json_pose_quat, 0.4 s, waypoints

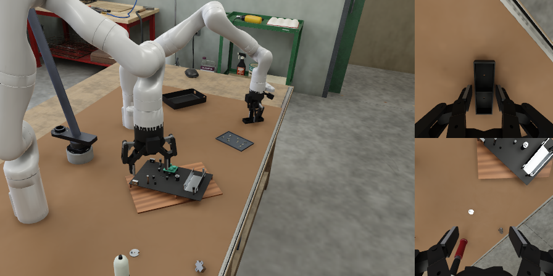R 450 -260 251, 0 0 -100, 76 65 0, 85. L 574 616 31, 0 0 -100, 66 -75 0, 43. Camera 830 -972 829, -25 82 -51, 94 33 6
{"right": {"position": [0.450, -0.260, 0.251], "rotation": [0.000, -0.421, -0.907, 0.001], "gripper": 0.085}, "left": {"position": [0.574, 0.616, 0.031], "rotation": [0.001, -0.937, -0.351, -0.001], "gripper": 0.043}}

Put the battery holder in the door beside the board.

{"right": {"position": [0.449, -0.259, 0.250]}, "left": {"position": [0.574, 0.616, 0.029], "rotation": [0.001, -0.938, -0.347, 0.000], "gripper": 0.044}}
